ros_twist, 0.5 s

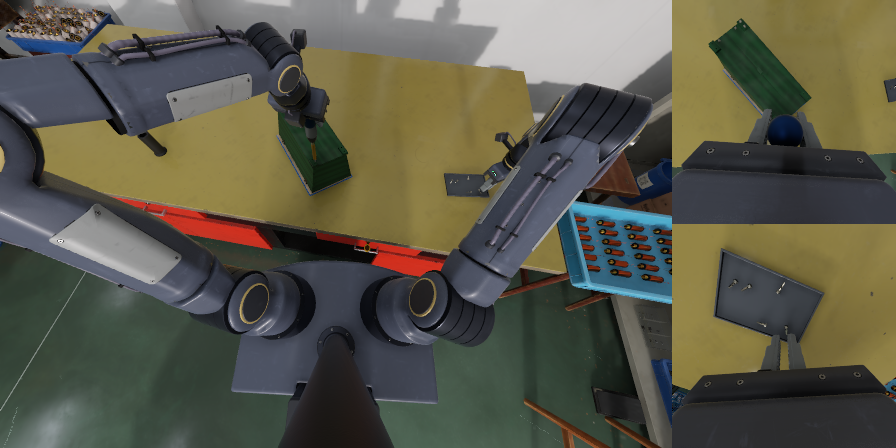R 477 -495 807, 0 2 -100, 44 -90 -2, 10. L 478 84 1064, 47 -12 -88, -26 -97 0, 35. Base. Camera 31 2 1470, 39 2 -92, 5 -100 0

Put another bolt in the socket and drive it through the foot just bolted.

right_twist: {linear: {x: -0.002, y: -0.008, z: -0.027}, angular: {x: -0.02, y: 0.00, z: -0.03}}
right_gripper: {position: 0.010}
left_twist: {linear: {x: 0.000, y: 0.000, z: 0.000}, angular: {x: 0.00, y: 0.00, z: 0.00}}
left_gripper: {position: 0.000}
cmd_vel: {linear: {x: 0.000, y: 0.000}, angular: {z: 0.000}}
